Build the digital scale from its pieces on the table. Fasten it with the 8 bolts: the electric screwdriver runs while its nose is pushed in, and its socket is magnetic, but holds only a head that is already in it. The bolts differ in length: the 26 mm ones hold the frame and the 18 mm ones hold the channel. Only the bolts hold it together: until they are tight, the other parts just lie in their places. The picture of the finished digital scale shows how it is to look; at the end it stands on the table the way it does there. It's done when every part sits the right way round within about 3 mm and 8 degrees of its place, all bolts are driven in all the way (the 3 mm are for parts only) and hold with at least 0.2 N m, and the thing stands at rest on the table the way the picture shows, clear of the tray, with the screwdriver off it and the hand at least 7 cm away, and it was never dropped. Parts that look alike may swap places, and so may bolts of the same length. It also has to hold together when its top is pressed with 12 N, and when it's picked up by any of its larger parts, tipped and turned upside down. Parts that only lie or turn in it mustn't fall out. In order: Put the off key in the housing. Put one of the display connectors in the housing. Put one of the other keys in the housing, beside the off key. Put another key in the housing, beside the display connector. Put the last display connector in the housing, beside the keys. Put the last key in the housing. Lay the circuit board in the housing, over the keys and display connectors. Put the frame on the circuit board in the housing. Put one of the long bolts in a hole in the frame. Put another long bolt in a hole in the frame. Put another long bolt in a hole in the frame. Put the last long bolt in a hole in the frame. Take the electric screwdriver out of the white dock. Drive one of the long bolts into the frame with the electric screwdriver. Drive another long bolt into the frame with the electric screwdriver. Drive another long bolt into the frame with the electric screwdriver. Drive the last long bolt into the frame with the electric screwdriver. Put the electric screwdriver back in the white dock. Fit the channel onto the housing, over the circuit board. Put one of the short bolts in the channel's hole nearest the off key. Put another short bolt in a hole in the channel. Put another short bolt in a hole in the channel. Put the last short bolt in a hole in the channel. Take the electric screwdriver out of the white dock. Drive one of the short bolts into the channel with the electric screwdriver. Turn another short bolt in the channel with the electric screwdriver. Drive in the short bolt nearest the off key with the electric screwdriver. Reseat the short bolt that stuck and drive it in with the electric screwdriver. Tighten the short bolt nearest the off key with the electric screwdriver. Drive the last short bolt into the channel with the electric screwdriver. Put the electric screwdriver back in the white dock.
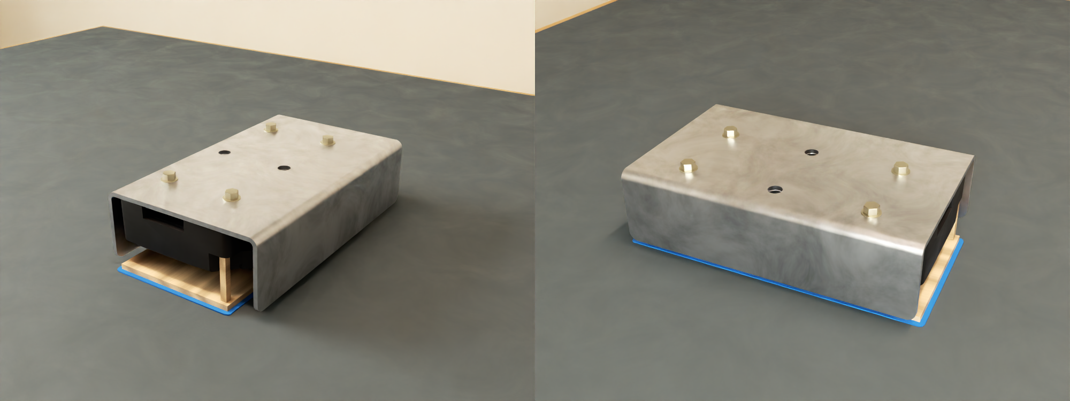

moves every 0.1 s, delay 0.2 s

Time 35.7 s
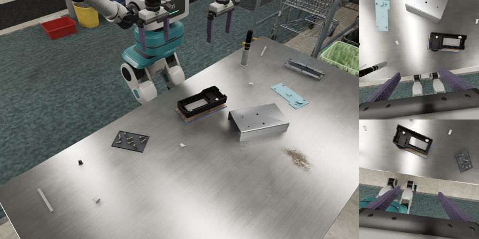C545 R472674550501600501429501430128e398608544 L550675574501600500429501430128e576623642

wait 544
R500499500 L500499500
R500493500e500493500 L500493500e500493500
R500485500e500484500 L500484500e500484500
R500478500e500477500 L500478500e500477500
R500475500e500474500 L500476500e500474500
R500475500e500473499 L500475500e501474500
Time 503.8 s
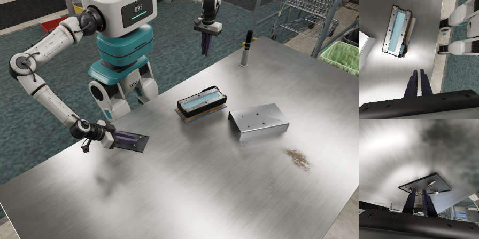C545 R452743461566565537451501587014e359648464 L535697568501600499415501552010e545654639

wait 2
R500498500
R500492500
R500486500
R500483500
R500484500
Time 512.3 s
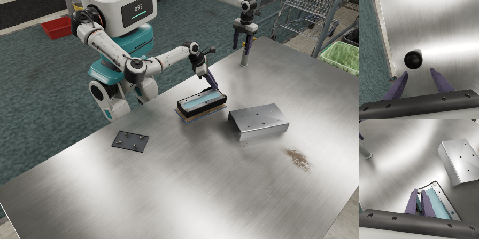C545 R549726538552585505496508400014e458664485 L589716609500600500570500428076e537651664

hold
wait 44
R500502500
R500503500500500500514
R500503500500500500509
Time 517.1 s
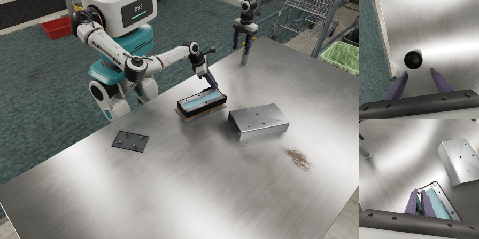C545 R549726538552585505497508400014e458663485 L589716609500600500570500428076e537651664

L499501500
hold
hold
hold
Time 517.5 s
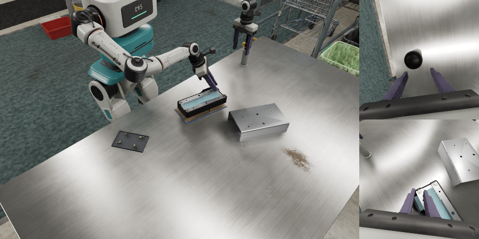C545 R549727538552585505497508400023e458664485 L589716609500600500570500428076e537651664

hold
hold
hold
R499497500
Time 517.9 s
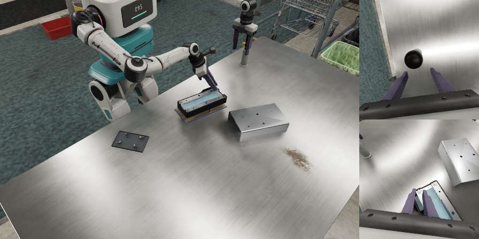C545 R549727538552585505497508400023e458664485 L589716609500600500570500428076e537651664

R498494500
R497487500
R495480500
R494475499
R494472499
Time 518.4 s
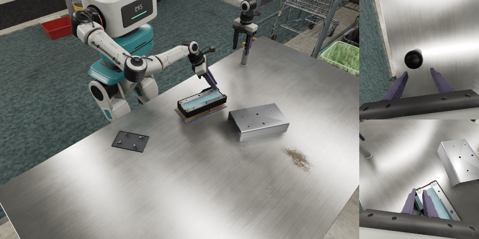C545 R548723538552585505496508400023e458661484 L589716609500600500570500428076e537651664

R496475500
R498481500
R499490500
hold
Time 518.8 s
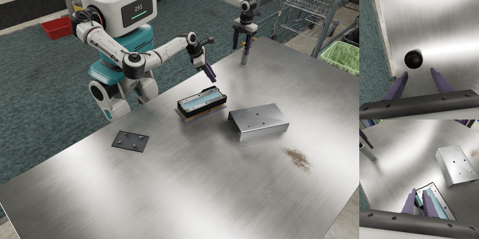C545 R546712538552585505497508400023e458655481 L589716609500600500570500428076e537651664

R500499501
hold
R500500500
hold
